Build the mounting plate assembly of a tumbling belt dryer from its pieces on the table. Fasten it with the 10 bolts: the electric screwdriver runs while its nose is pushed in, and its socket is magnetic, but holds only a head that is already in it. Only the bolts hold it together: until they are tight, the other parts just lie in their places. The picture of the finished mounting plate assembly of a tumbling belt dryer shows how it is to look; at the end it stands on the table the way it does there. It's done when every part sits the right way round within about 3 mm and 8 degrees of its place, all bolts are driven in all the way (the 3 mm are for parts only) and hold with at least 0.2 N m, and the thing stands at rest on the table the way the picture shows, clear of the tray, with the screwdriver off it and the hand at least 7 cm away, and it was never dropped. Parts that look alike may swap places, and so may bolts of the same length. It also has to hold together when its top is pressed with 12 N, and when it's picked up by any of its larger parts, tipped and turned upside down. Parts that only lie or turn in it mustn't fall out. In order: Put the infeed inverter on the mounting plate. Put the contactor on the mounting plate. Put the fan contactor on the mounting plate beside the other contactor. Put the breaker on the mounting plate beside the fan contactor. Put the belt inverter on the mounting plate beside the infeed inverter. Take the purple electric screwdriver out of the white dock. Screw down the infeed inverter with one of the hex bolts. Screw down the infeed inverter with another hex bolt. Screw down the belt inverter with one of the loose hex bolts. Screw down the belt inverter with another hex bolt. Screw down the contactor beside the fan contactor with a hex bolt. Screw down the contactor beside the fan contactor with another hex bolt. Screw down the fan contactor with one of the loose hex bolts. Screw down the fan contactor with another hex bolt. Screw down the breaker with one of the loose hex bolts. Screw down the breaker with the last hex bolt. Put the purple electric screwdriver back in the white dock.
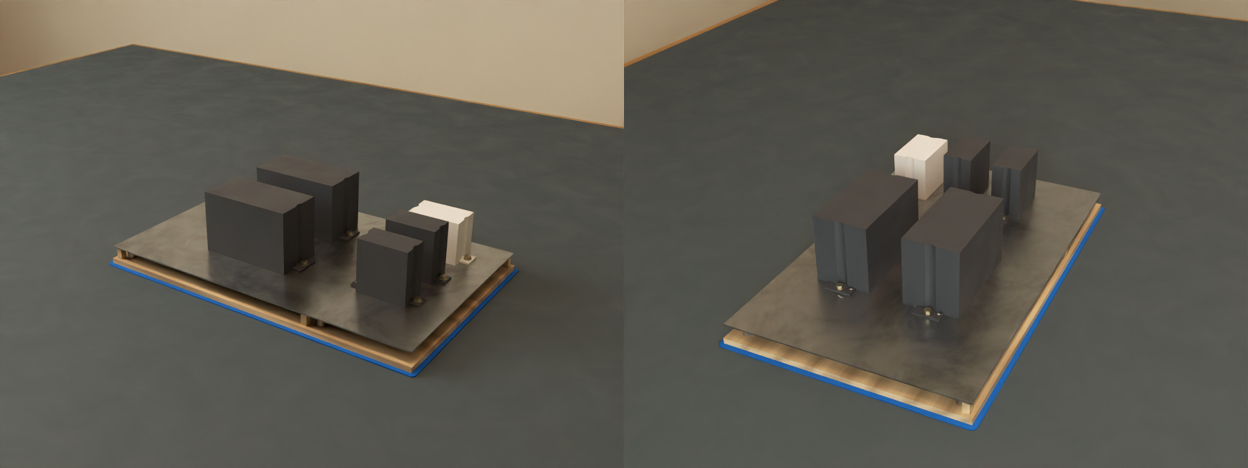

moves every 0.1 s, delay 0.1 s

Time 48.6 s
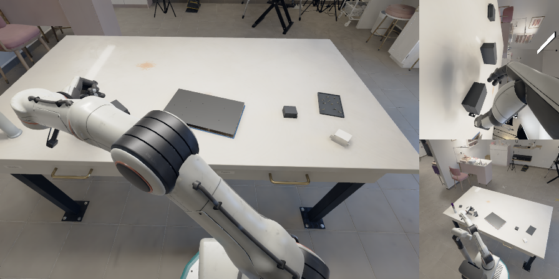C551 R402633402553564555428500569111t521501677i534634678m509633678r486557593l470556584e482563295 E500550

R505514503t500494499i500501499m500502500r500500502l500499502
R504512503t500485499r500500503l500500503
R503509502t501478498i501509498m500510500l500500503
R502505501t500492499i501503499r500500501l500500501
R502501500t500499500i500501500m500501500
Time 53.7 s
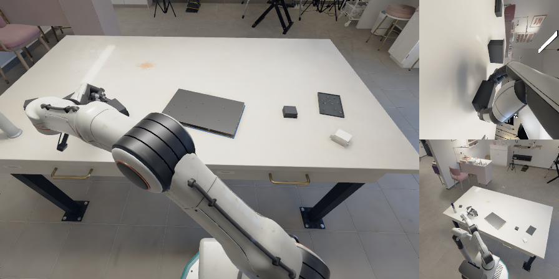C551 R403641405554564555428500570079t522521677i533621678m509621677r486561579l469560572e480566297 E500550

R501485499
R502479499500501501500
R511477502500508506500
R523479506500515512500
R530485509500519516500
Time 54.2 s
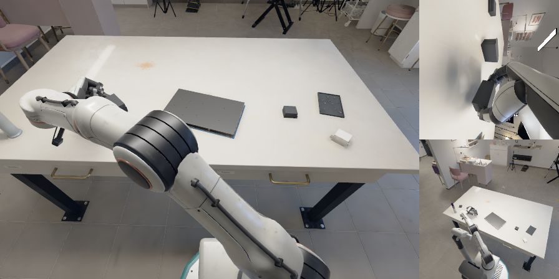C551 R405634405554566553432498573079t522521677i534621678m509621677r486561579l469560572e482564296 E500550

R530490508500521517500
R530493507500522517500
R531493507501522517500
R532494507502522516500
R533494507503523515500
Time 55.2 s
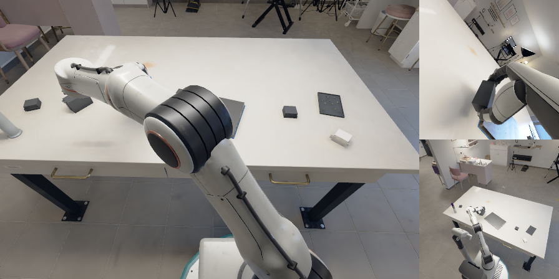C551 R436628412530593523515472595079t522521677i534621678m509621677r486561579l469560572e494555299 E500550

R533493506506523513500
R534494505507523513500
R534495504508523512500
R534495502509522512500
R535496502509523511500
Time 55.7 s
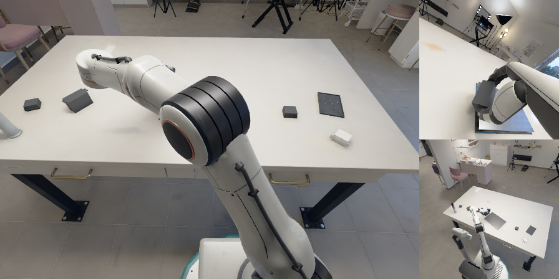C551 R453626416515596526561471574079t522521677i533621678m509621677r486561579l469560572e500552300 E500550

R536496501509523511500
R536496501510523511500
R537496499510524510500
R537496497510524509500
R537496496511523509500
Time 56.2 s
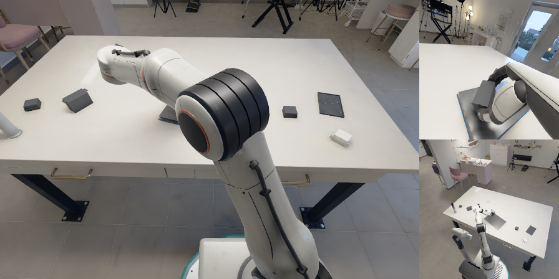C551 R474624417507591540593479531079t521521677i533621678m509621677r486561579l469560572e506548300 E500550

R538496496512523509500
R537496494512523508500
R538496493512524507500
R535500491511523506500
R532505491511521505500
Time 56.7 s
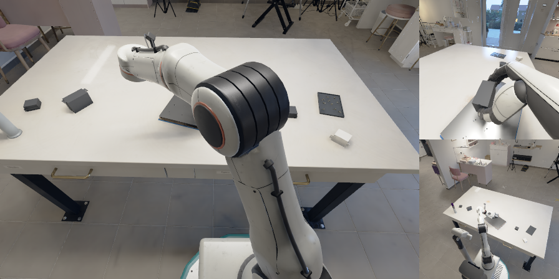C551 R492623416512583555599492490079t521521677i533621678m509621677r486561579l469560572e511546300 E500550

R522513493507514503500
R511518496503507501500
R503518498501502500500
R501514498
R501509498
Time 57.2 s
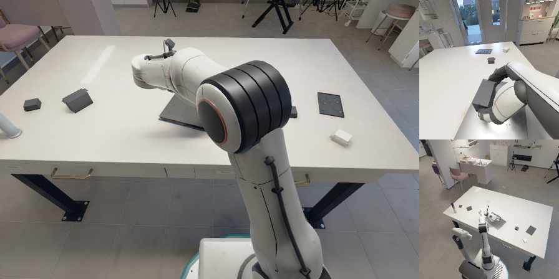C551 R502630414520577561595501468079t521521677i533621678m509621677r486561579l469560572e511547302 E500550

R501505499
hold
R501499499
Rt505541490
hold
hold
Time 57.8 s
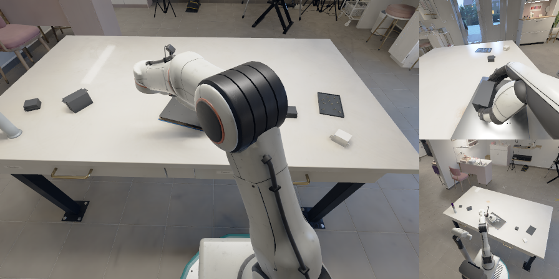C551 R502633414520577561595500468079t521521677i533621678m509622677r486561579l469560572e511548302 E500550

hold
Rt504541491
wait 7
R501501498500501500500
R501503498
R501503498
R501501499
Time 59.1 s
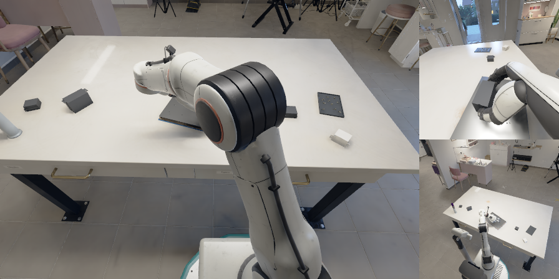C551 R502634414521577561595500468079t521521677i533621678m509621677r486561579l469560572e510548303 E500550

R500501499
R500501499
Rt505541491
R501500499
hold
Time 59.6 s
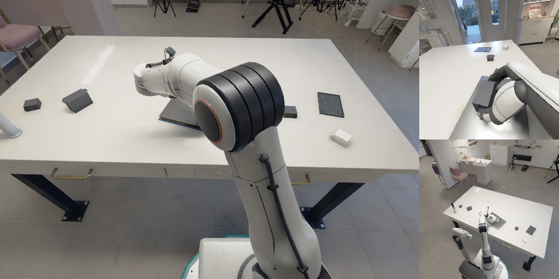C551 R502635413521577561595500468079t521521677i534621678m509622677r486561579l469560572e510548303 E500550

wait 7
Rt503533493i498480498m499485498
Rt501513499i499492500m500494500
Rt500499500i500501500m500501500
Rt500499500
Rt500499500i500502500m500502500
Rt500498500i500503500m500503500r500500501l500500501
Rt500494500i500506500m500506500r500499502l500499502
Rt500487500i500509500m500509500r500498506l501497504
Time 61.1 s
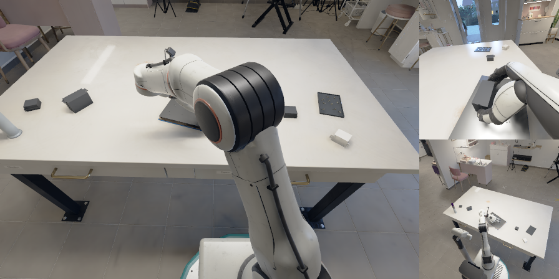C551 R502635413521577561595500468084t522518677i534624678m510624678r486561579l469560573e510548303 E500550

Rt500489500i500506500m500506500r500499506l501496505
Ri500501500m499502500r500497509l501497508
Ri500497500m499498500r500499507l500499507
Ri500496500m500496500r500498506l500500505
Ri500497500m500496500r500499504l500500503
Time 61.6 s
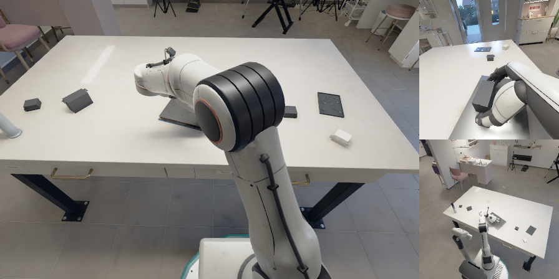C551 R502635413521577561595500468103t521505677i534630678m509631678r486558590l470555582e510548303 E500550

Rt500501500
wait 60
R501498499
R500495497
R499490495
R498483492
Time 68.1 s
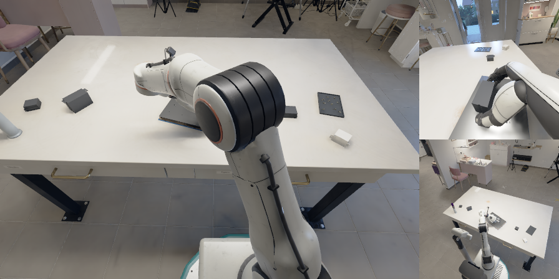C551 R502635413521577561595500468100t522506677i534627678m509627678r486557594l470555585e510548303 E500550

R498477490
R498476489
R497478490
R498483493
R499489496
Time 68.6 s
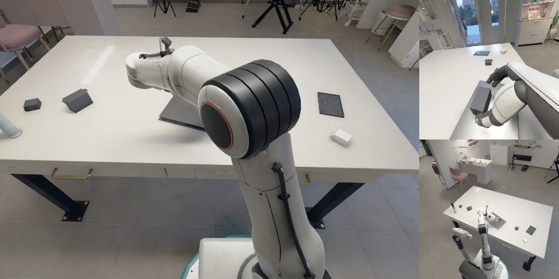C551 R500623408520577561595500468100t522506677i534627678m509627678r486557594l470555585e513544297 E500550

hold
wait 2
R501499499
hold
hold
Rt500496501i498505501m499487497
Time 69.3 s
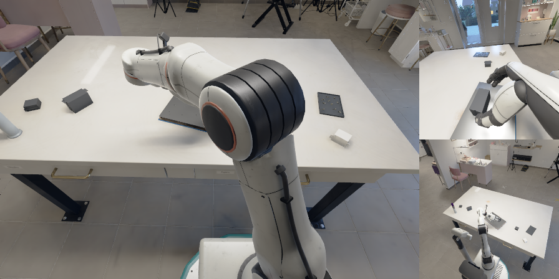C551 R500621407521577561595500468100t522506677i534627678m509627678r486557594l470555585e513544296 E500550

Rt500489501i494513501m498462481
Rt500482499i492516499m499440450
Rt500483498i491515497m501454441
Ri493508498m502476455
Ri496504499
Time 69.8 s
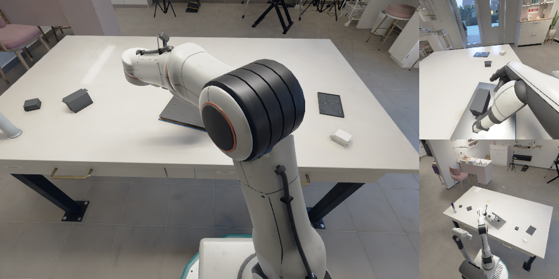C551 R500621407521577561595500468098t521486676i524647677m508565622r486557594l470555585e513544296 E500550

Rm500497490
Rm500499493
hold
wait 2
Rt500501500
R504497499499499499500
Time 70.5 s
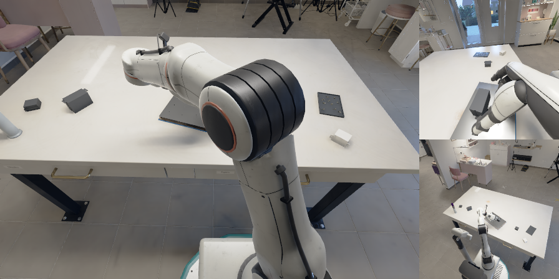C551 R500621407521577561595500468099t521484675i522648676m509562605r486557594l470555585e513544296 E500550

R508494500497497497500t500502501i500498501
R514491501493493495500
R520488501489490493500t500504501
R526487501486487491500t500504501i500499500
R530488501484485490500t500509502i500495501m500500499r500500499l500500499
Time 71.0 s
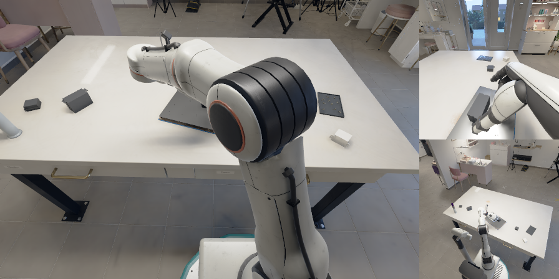C551 R507618408521582553597488480093t521488676i522644678m509562605r486557594l470555585e517541294 E500550

R533488501483484489500t500520504i500483504m500500496r500501496l500501497
R533489502483483488500t500527504i500478504m500500495r500500496l501500496
R532491502482483487500t501532501i501474502m500500495r500500496l501501496
R532493502482483487500t501527499i501475501m500500495r500500496l501501496
R531495502483484488500m500500496r500500496l500501496
